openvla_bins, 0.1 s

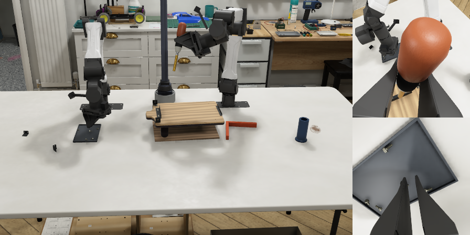R -364 31 1758, 0 92 40, 38 -37 85, 12. L 7 -313 1702, -92 29 25, 27 2 96, 30. Camera 835, 0 -90 -44

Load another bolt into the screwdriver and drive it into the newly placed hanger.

130 129 126 128 108 119 40 128 128 128 128 128 128 66
